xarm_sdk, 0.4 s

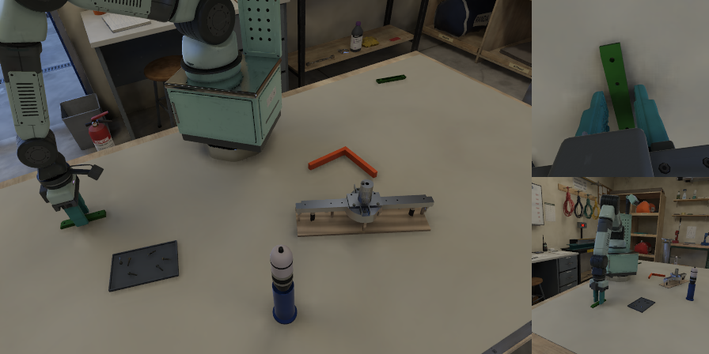R 402 -254 20, 0 0 -100, -79 -61 0, 30. Camera 799 422 670, -68 -28 -68, -32 94 -7
arm.set_servo_cartesian([402.0, -254.2, 19.5, 180.0, -0.3, -52.4])
arm.set_gripper_position(273)

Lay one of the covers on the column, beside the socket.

arm.set_servo_cartesian([402.9, -254.3, 12.2, 180.0, -0.4, -52.4])
